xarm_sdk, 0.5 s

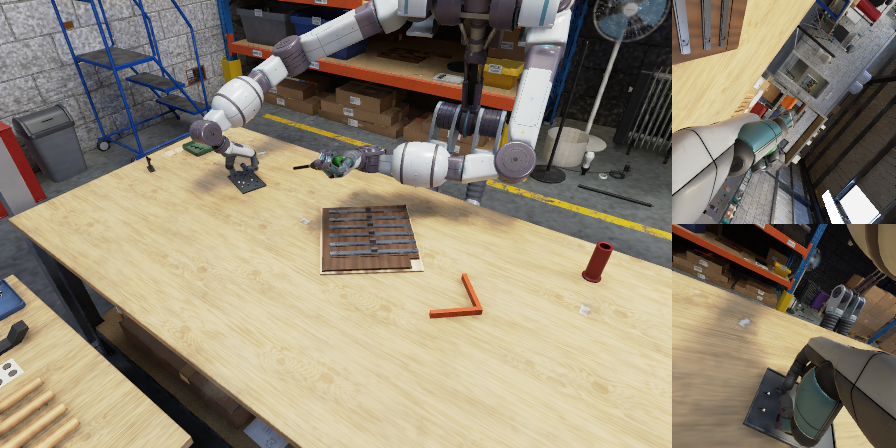R 504 -686 13, -4 -6 -100, -85 53 0, 1, tips 24 43 133, 27 74 135, 9 54 93. L 633 -253 295, 44 -35 83, -88 -1 47, 0, tips 85 -117 98, 32 -63 101, 7 -58 96. Base. Camera 1591 313 844, -70 -39 -60, -47 88 -3
right.set_servo_cartesian([503.6, -686.1, 13.5, 179.8, -3.9, -121.7])
right.set_gripper_position(7)
right.move_thumb(23.8, 42.7, 133.4)
right.move_index(26.8, 73.5, 135.1)
right.move_middle(8.6, 54.5, 92.6)
left.set_servo_cartesian([633.0, -253.4, 294.5, 29.5, -18.0, 80.6])
left.set_gripper_position(0)
left.move_thumb(84.8, -116.6, 98.1)
left.move_index(31.7, -62.8, 101.2)
left.move_middle(6.9, -58.2, 95.9)
base.move(0.0, 0.0, 0.0)

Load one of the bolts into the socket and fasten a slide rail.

right.set_servo_cartesian([493.9, -688.0, 5.0, 179.8, -3.9, -121.7])
right.set_gripper_position(6)
right.move_thumb(23.8, 42.5, 133.0)
right.move_index(26.7, 73.5, 135.2)
right.move_middle(8.6, 54.1, 92.4)
left.set_servo_cartesian([633.0, -253.4, 295.7, 29.7, -17.8, 80.5])
left.move_thumb(83.1, -117.4, 98.3)
left.move_index(31.7, -62.0, 98.3)
left.move_middle(6.9, -58.0, 92.8)
base.move(-0.1, 0.0, 0.0)
